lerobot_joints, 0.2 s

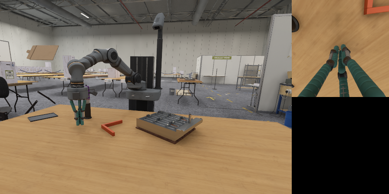R joints 1 22 50 69 -19 71 -43, 648 -186 790, 1 1 -100, 2 100 1, 10. Torso joints 635. Base. Camera 1297 303 1086, -97 -18 -19, -19 98 2
{"j1.pos": 1.1, "j2.pos": 22.4, "j3.pos": 50.5, "j4.pos": 68.6, "j5.pos": -18.7, "j6.pos": 70.9, "j7.pos": -42.7, "grip.pos": 8, "t1.pos": 635.3, "forward.pos": 0.0, "left.pos": 0.0, "turn_left.pos": 0.0}

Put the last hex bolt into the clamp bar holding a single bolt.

{"j1.pos": -4.4, "j2.pos": 30.2, "j3.pos": 43.0, "j4.pos": 81.0, "j5.pos": -16.9, "j6.pos": 65.3, "j7.pos": -43.2, "grip.pos": 6, "t1.pos": 634.3, "forward.pos": 0.1, "left.pos": -0.2, "turn_left.pos": 0.0}
